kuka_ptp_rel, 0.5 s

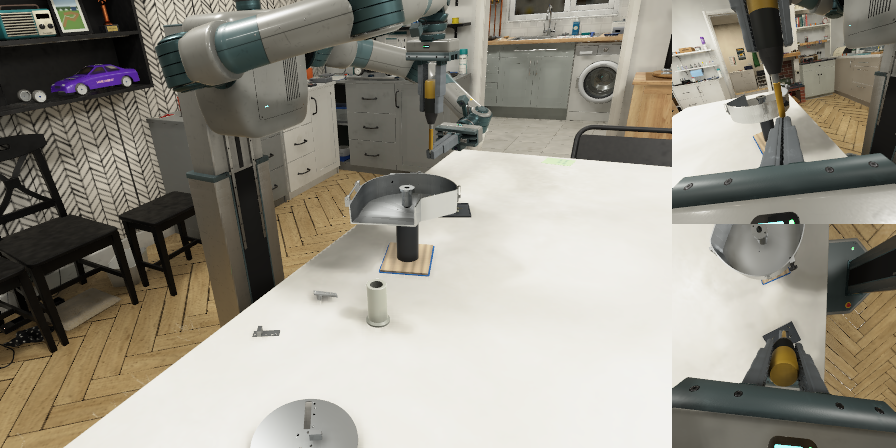R joints 101 -10 -87 89 -80 91 22, 458 209 327, -1 1 -100, -98 21 1, 36. L joints 54 67 -83 100 -17 63 -111, 459 219 200, -17 -97 -15, -98 18 0, 2. Torso joints 741. Base. Camera 925 -927 563, -52 74 -42, 83 55 -8

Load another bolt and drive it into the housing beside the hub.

R: PTP_REL {A1 -1.45, A2 -0.04, A3 1.56, A4 0.25, A5 -1.41, A6 1.71, A7 -32.13}
R: GRIP(0.2)
L: GRIP(0.0)
